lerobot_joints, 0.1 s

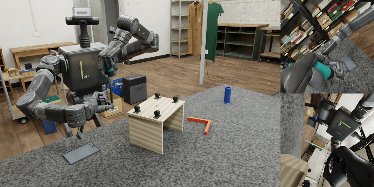R joints 73 33 -59 64 -29 98 15, 505 -81 215, 9 98 -16, -99 11 8, 0, tips 18 39 107, 19 51 109, 6 45 63, -10 43 56, -22 42 51. L joints 114 8 -76 64 114 -78 -24, 508 -89 358, 0 0 -100, -8 100 0, 29, tips 15 -23 124, 24 -67 125, 6 -67 125, -10 -43 56, -22 -41 51. Torso joints 220. Base. Camera 1324 -484 600, -78 52 -35, 57 82 -4
{"right_j1.pos": 73.0, "right_j2.pos": 33.2, "right_j3.pos": -59.4, "right_j4.pos": 64.1, "right_j5.pos": -28.9, "right_j6.pos": 97.8, "right_j7.pos": 14.5, "right_grip.pos": 0, "right_thumb_x.pos": 18.0, "right_thumb_y.pos": 39.5, "right_thumb_z.pos": 106.7, "right_index_x.pos": 19.3, "right_index_y.pos": 51.3, "right_index_z.pos": 108.5, "right_middle_x.pos": 6.3, "right_middle_y.pos": 45.4, "right_middle_z.pos": 62.5, "right_ring_x.pos": -9.7, "right_ring_y.pos": 42.8, "right_ring_z.pos": 56.3, "right_little_x.pos": -21.6, "right_little_y.pos": 41.8, "right_little_z.pos": 51.0, "left_j1.pos": 113.8, "left_j2.pos": 8.0, "left_j3.pos": -75.9, "left_j4.pos": 64.1, "left_j5.pos": 114.0, "left_j6.pos": -77.8, "left_j7.pos": -24.0, "left_grip.pos": 30, "left_thumb_x.pos": 14.8, "left_thumb_y.pos": -23.0, "left_thumb_z.pos": 124.0, "left_index_x.pos": 23.8, "left_index_y.pos": -67.1, "left_index_z.pos": 125.3, "left_middle_x.pos": 6.5, "left_middle_y.pos": -67.2, "left_middle_z.pos": 125.3, "left_ring_x.pos": -10.5, "left_ring_y.pos": -42.5, "left_ring_z.pos": 56.0, "left_little_x.pos": -21.6, "left_little_y.pos": -41.4, "left_little_z.pos": 50.7, "t1.pos": 219.6, "forward.pos": 0.0, "left.pos": 0.0, "turn_left.pos": 0.0}

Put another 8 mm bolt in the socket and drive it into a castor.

{"right_j1.pos": 72.8, "right_j2.pos": 33.0, "right_j3.pos": -59.5, "right_j4.pos": 63.7, "right_j5.pos": -29.0, "right_j6.pos": 98.0, "right_j7.pos": 14.3, "right_grip.pos": 0, "right_thumb_x.pos": 18.6, "right_thumb_y.pos": 54.2, "right_thumb_z.pos": 97.8, "right_index_x.pos": 22.3, "right_index_y.pos": 36.6, "right_index_z.pos": 96.9, "right_middle_x.pos": 6.3, "right_middle_y.pos": 44.9, "right_middle_z.pos": 62.9, "right_ring_x.pos": -9.8, "right_ring_y.pos": 43.0, "right_ring_z.pos": 56.1, "right_little_x.pos": -21.2, "right_little_y.pos": 41.7, "right_little_z.pos": 51.4, "left_j1.pos": 112.7, "left_j2.pos": 5.5, "left_j3.pos": -74.4, "left_j4.pos": 58.5, "left_j5.pos": 117.2, "left_j6.pos": -82.3, "left_j7.pos": -34.8, "left_grip.pos": 15, "left_thumb_x.pos": 17.4, "left_thumb_y.pos": -49.9, "left_thumb_z.pos": 116.0, "left_index_x.pos": 21.6, "left_index_y.pos": -52.5, "left_index_z.pos": 120.6, "left_middle_x.pos": 6.6, "left_middle_y.pos": -55.3, "left_middle_z.pos": 120.4, "left_ring_x.pos": -10.7, "left_ring_y.pos": -42.8, "left_ring_z.pos": 55.7, "left_little_x.pos": -21.0, "left_little_y.pos": -40.8, "left_little_z.pos": 51.3, "t1.pos": 221.6, "forward.pos": 0.0, "left.pos": 0.1, "turn_left.pos": 0.0}
